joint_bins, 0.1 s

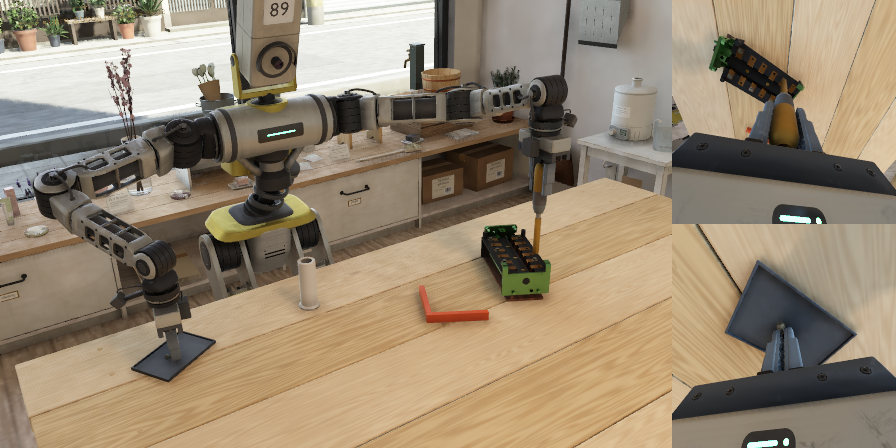R joints 58 79 -78 108 -101 72 130, 367 -381 15, 1 3 -100, -98 18 0, 4. L joints 96 46 -75 54 -98 107 91, 545 411 247, 0 0 -100, 100 -10 0, 30. Torso joints 353. Base. Camera 1512 -602 760, -81 43 -40, 48 87 -5

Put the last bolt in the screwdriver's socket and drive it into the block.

128 128 128 128 128 128 128 0 128 128 128 128 128 128 128 46 128 128 128 128
